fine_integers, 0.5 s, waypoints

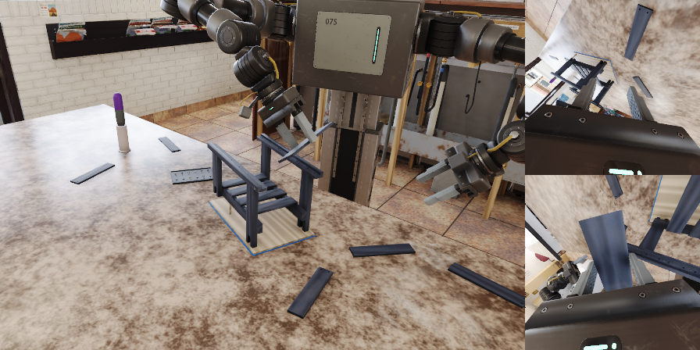R 516 -3 283, -1 64 -77, -35 -72 -59, 56. L 468 290 204, 0 -72 -69, 83 39 -41, 55. Base. Camera 1364 260 624, -82 -35 -44, -41 91 3
51624,-279,28313,-24209,4340,1666,5645,46844,28956,20398,12147,22892,-9811,5543,0,0,0

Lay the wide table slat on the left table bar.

54295,-3976,24369,-29283,9122,304,4600,48003,37984,13758,20457,20432,-3475,5543,-1,0,-2
